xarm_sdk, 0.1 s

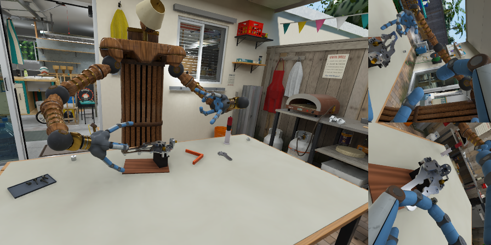R 675 -169 158, -39 86 -32, 86 46 20, 0, tips 0 -8 163, 116 0 177, 0 9 163, -116 0 177. L 580 260 353, -4 -100 -6, 51 -7 86, 39, tips 0 30 163, 146 0 158, 0 -29 163, -144 0 159. Base. Camera 1548 -196 540, -90 33 -27, 33 94 7
right.set_servo_cartesian([675.4, -168.7, 158.2, 148.7, -67.7, 147.6])
right.set_gripper_position(0)
right.move_thumb(0.0, -7.9, 163.2)
right.move_index(115.5, 0.1, 176.9)
right.move_middle(-0.1, 9.2, 163.0)
right.move_ring(-115.6, 0.2, 177.2)
left.set_servo_cartesian([579.6, 259.9, 353.3, 94.0, 30.5, -0.2])
left.set_gripper_position(172)
left.move_thumb(0.0, 29.7, 162.6)
left.move_index(145.6, 0.0, 157.9)
left.move_middle(-0.2, -29.4, 163.3)
left.move_ring(-144.3, 0.0, 159.2)
base.move(0.0, 0.0, 0.0)

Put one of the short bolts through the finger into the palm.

right.set_servo_cartesian([666.0, -128.8, 156.6, 165.6, -75.6, 129.0])
right.move_thumb(0.0, 0.4, 156.4)
right.move_index(116.2, 0.1, 177.0)
right.move_middle(0.0, -6.8, 149.0)
right.move_ring(-115.5, 0.2, 177.2)
left.set_servo_cartesian([579.6, 259.9, 353.0, 93.9, 30.5, -0.2])
left.set_gripper_position(173)
left.move_thumb(0.0, 29.3, 162.6)
left.move_index(145.2, 0.0, 158.2)
left.move_middle(-0.2, -29.5, 163.2)
left.move_ring(-146.1, 0.0, 157.4)
base.move(-0.1, -0.1, 0.0)
